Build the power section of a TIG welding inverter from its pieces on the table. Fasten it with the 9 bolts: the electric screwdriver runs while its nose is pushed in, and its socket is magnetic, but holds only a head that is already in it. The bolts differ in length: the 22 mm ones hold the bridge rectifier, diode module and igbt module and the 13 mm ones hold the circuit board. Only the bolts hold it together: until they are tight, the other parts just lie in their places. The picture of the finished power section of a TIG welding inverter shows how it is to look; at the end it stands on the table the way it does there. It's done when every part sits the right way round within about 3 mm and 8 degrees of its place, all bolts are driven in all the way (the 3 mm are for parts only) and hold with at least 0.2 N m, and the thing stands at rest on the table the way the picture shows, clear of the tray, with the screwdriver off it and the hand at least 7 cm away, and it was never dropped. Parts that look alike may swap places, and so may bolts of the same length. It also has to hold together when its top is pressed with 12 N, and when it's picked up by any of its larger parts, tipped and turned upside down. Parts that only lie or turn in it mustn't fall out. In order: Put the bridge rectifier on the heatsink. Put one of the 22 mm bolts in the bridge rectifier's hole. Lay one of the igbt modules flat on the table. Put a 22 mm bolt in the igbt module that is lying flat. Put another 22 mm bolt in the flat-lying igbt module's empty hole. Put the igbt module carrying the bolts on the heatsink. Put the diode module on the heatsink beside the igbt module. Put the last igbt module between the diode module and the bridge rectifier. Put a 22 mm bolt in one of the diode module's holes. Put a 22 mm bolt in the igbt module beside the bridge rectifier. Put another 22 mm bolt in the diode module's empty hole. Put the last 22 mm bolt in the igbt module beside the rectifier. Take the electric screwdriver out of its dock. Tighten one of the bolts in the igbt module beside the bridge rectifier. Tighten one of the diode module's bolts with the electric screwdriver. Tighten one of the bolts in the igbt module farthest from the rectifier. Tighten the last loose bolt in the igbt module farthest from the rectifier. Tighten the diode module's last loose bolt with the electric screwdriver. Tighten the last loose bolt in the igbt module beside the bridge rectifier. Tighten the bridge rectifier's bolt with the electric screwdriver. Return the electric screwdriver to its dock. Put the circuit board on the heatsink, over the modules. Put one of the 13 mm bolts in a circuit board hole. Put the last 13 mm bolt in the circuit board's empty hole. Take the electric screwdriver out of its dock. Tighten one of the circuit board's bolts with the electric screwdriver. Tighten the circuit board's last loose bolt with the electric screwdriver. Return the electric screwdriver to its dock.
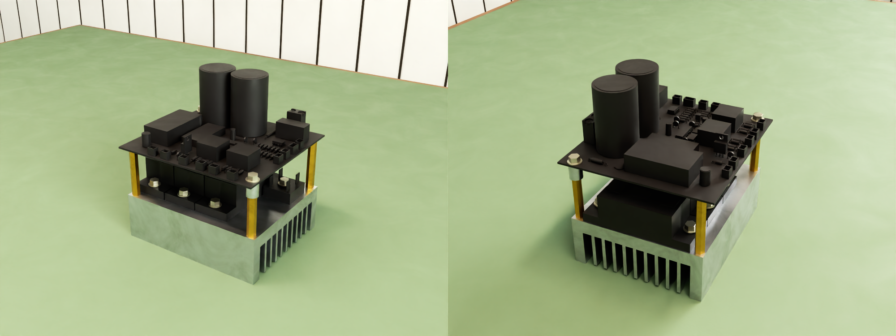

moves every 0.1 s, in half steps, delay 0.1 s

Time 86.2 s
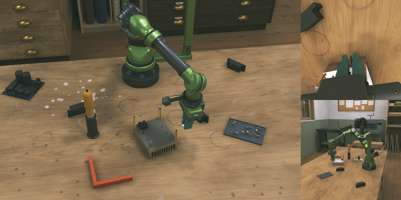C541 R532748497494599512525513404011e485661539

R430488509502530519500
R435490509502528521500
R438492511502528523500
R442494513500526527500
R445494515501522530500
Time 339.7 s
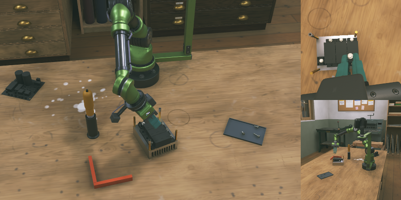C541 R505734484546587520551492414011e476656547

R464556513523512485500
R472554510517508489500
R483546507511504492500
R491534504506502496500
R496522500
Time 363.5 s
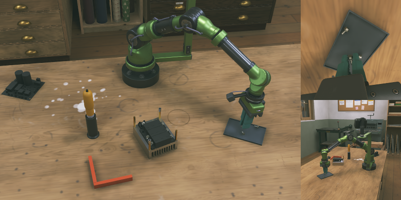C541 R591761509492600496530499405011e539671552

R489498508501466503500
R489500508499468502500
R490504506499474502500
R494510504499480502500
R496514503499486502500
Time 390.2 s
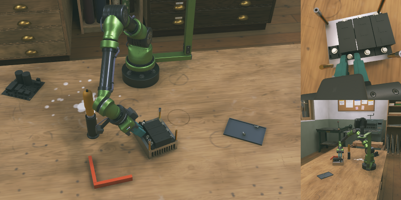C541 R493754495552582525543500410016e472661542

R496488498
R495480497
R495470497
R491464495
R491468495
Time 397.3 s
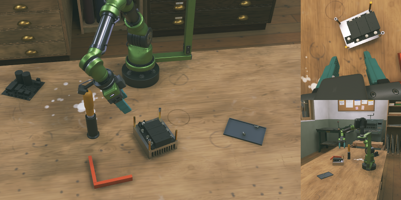C541 R478719496540590518523509403055e476647559

R445444515501528525500
R446450517499530524500
R448458518500530522500
R449466516498528521500
R448480514497528523500
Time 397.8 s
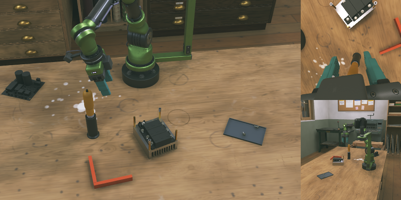C541 R464704500522597510494512401055e479643567

R447496511495530522500
R451510513494528520500
R455522513495524518500
R465526511495518513500
R477522506497512510500
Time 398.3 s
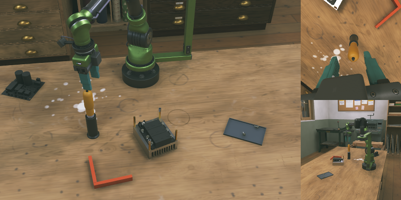C541 R450704504505600502467504406055e481640573

R487514503497508505500
hold
hold
hold
hold
hold
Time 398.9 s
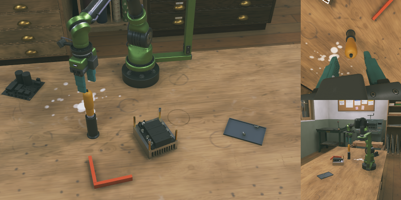C541 R447707505500600500461500408055e481640574

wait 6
R500502500
R498510499
R496522500
R496536500502500501500
R496550500
R498562499
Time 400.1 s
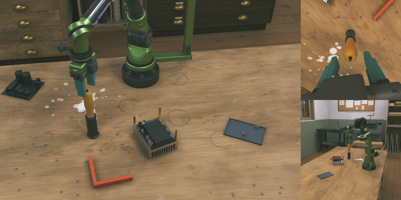C541 R446713505500600501461501408055e481640573

R500566500
R502556501
R500542500
R498526499
R497514501
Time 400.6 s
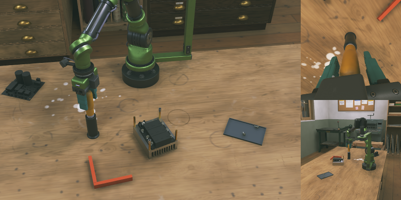C541 R446728505500600501461501408055e479642569

R499506502
R500502500
hold
R500500500500500500460
R500500500500500500460
R500500500500500500460
hold
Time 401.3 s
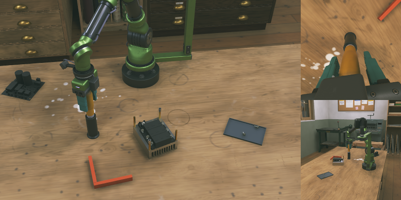C541 R446729505500600501461501408055e479642569

R500500500500500500460
R500500500500500500462
hold
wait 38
R499494497
R499488497
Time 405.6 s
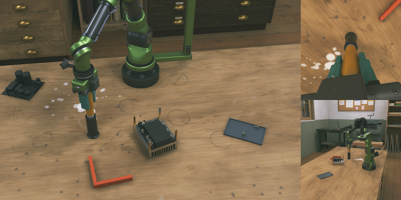C541 R446729505500600501461502408035e479642569

R499474497
R500462500
R500446500
R500432500
R500422500
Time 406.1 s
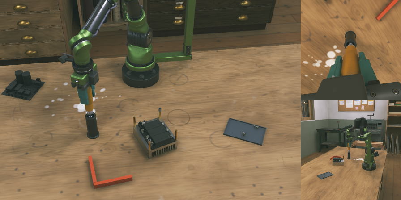C541 R446721505500600501461501408035e480641571

R500418500
R507426495500504500500
R519440489500510500500
R536460482500518500500
R550478476500524500500
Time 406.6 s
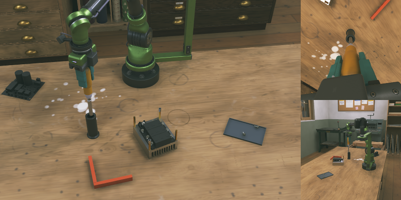C541 R448702504500600501458501409035e482640574

R561492473500528500500
R568500472498532499500
R573504472498532499500
R574504475500532500500
R572504478501532498500
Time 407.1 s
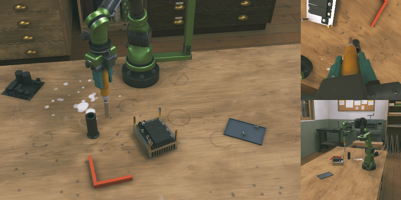C541 R464699497500600500435500424035e485640572

R572502483501534498500
R572502487500534500500
R573502490500532500500
R569506493500530500500
R561512495500526500500
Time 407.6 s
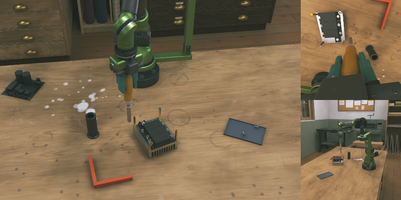C541 R484701493500600501415500448035e489641570

R546520499498520499500
R531524500498514499500
R516520499500508500500
R507516499
R502510501
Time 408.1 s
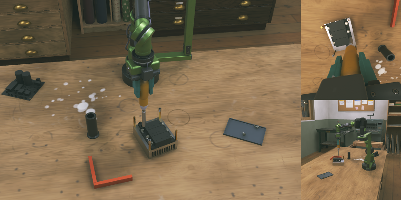C541 R495706492500600500407500463035e492641570

R500502500
hold
hold
hold
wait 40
R496504507
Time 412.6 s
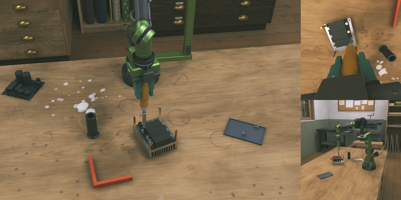C541 R496707492500600501407500463035e492641569

R492512516
R492518516501500498500
R495520511
R497520505
R499516502
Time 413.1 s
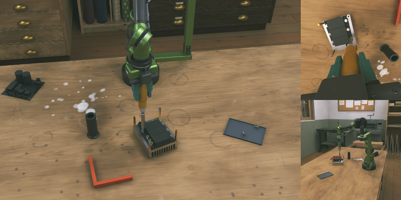C541 R494712495501600501407501463035e491640571

R500512500
R502508501
R501506503
R499504502
R498504504
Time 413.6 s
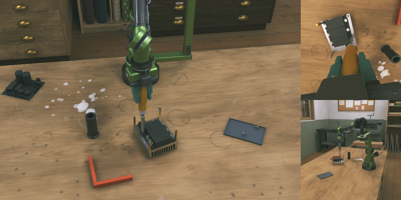C541 R494714495501600501407501463035e491640571

R497504505
R497504505
R497506505
R498504504
R500502500
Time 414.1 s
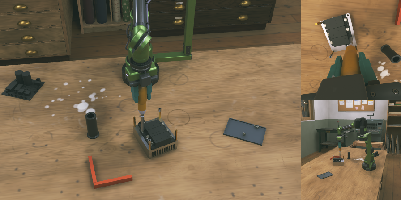C541 R494715496501600500407501463035e491640572

R502502496
R503504495502500501500
R503502495
hold
hold
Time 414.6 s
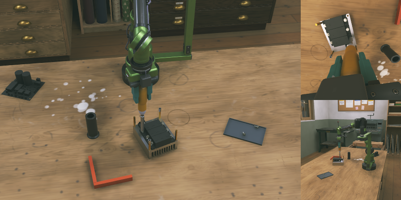C541 R494714495500600502407501463035e492641571

R500504500
hold
R500504500
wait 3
R500506500
R500508500
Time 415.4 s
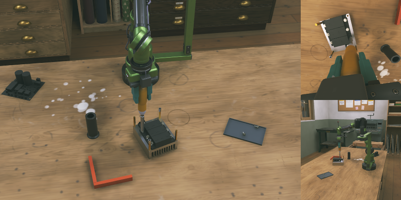C541 R494715495500600501407501463035e492641571

R500510500
R502510501
R502510501
R500510500
R498510499
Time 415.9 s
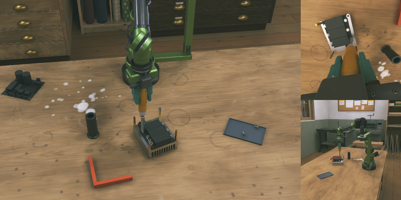C541 R494716495500600501407501463035e491641571

R500510500
R500510500
R500512500
hold
hold
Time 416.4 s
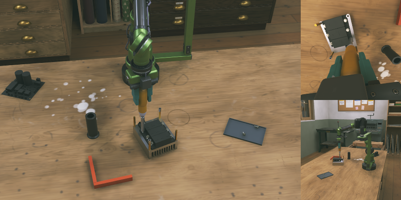C541 R494716495500600501407501463035e492641570

hold
hold
hold
hold
R498510499
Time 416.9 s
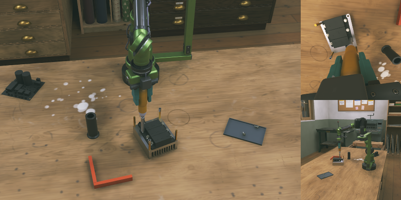C541 R494717495500600501407501463035e492641570

R498512499
hold
R500512500
R500512500
hold
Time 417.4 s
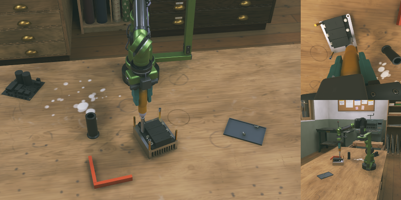C541 R494717495501600501407501463035e491641570

hold
hold
hold
R500512500
hold
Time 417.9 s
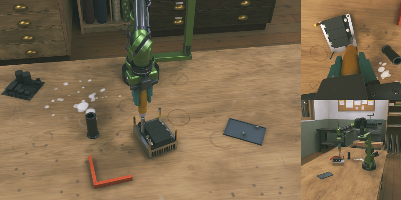C541 R494717495500600501407501463035e492641570

R498512499
hold
hold
R500512500
hold
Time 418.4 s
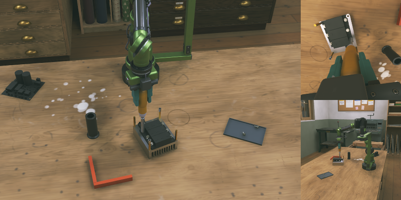C541 R494718495501600502407501463035e491641570

hold
hold
hold
hold
R500512500
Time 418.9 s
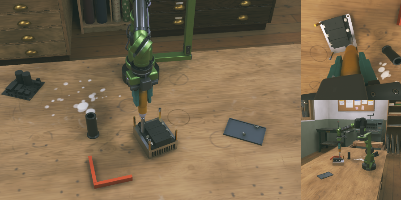C541 R494718495500600502407501463035e492641570

hold
R498512499
hold
R498512499
R500512500
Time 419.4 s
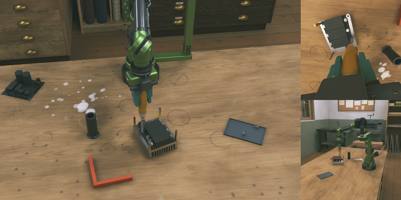C541 R494718495501600502407501463035e491641570

hold
hold
hold
hold
hold
hold
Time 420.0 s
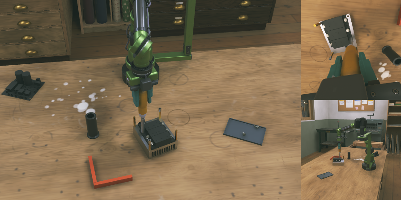C541 R494718495500600502407501463035e492641570

hold
R497510501
R497504501
R498492499
R499480497
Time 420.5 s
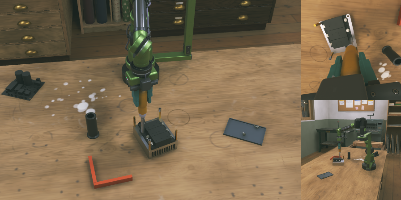C541 R494718495501600501407501463035e491641570

R504468488
R508456480
R516462470
R518472460
R518482464
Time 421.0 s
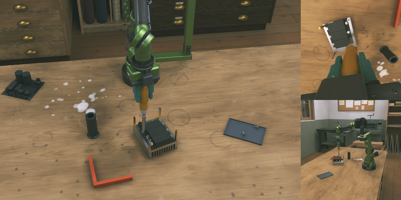C541 R496710491500600501407501463035e492642568

R513492475
R506496488
hold
hold
hold
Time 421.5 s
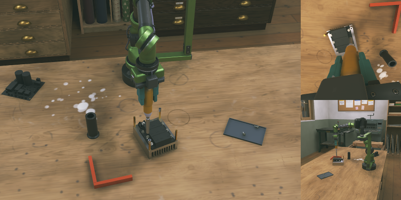C541 R499708485500600501407501463035e493644562

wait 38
R499500502
R496506507
R495512511
R495518509
R498520504
R499518502
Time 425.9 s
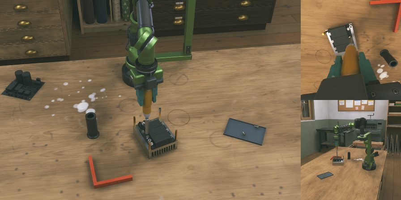C541 R498711487500600501407501463035e493643564

R500514500
R500510500
R500508500
R500506500
hold
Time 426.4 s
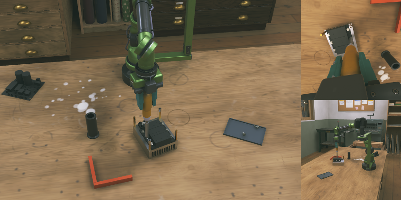C541 R498714487501600501407501463035e492643563

R501506498
R503506495
R504504493
R501504494
R499504497
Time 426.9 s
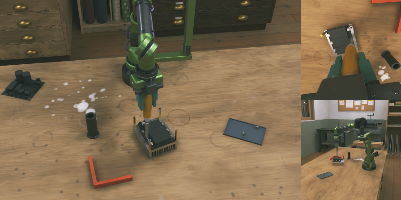C541 R498715487501600502407501463035e493644562

R496502503
R495502504
R495502504
R496502503
hold
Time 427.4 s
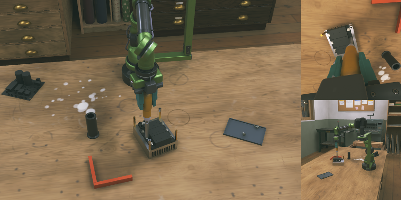C541 R498714487501600501407501463035e492643563

hold
R500502500
hold
hold
hold
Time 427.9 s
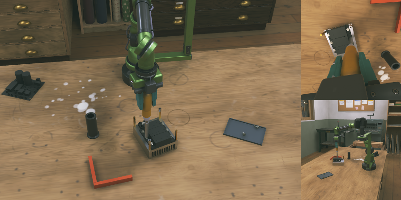C541 R498714487500600501407501463035e492643564

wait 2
R500506500
R500510500
R500512500
R500510500
R500510500
R500508500
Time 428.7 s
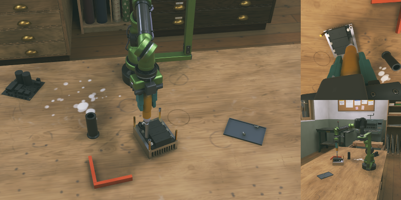C541 R498716487501600501407501463035e492644563

R500510500
R500510500
R499510502
R499510502
R497510501
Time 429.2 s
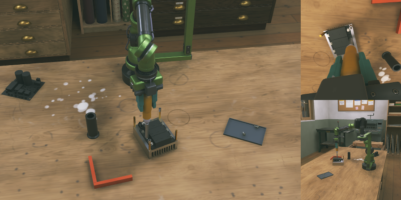C541 R498717487501600501407501463035e492644563

hold
hold
R500508500
hold
R500510500
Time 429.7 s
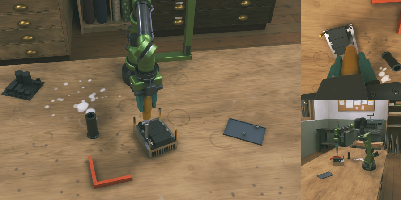C541 R498717487501600501407501463035e492644563

hold
R497512501
hold
R499512502
R500512500
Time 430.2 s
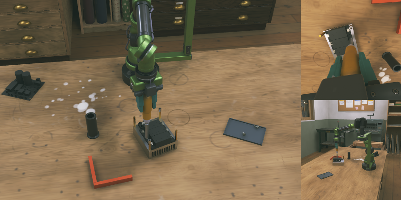C541 R498717487501600501407501463035e492644563

hold
R498514499
hold
hold
R499514502
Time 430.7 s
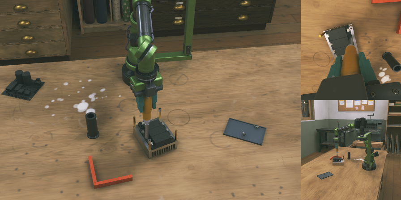C541 R498717487501600501407501463035e492644563

hold
hold
hold
R498514499
hold
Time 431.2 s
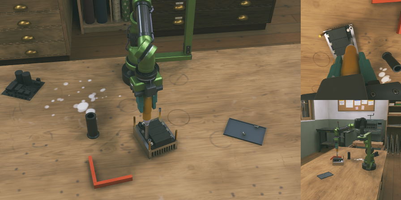C541 R498718487501600501407501463035e492644563

hold
hold
hold
R499514502
hold
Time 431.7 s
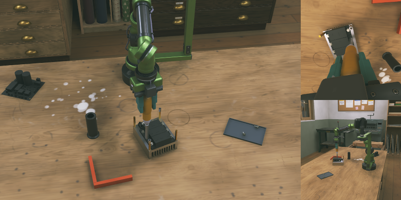C541 R498718487501600501407501463035e492644563

hold
hold
R498514499
hold
hold
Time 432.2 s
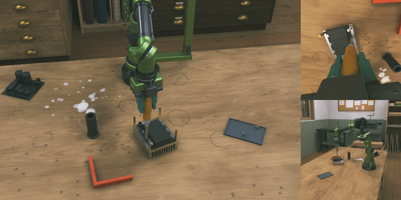C541 R498718487501600501407501462035e492644563

hold
hold
hold
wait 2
R499512502
R499508502
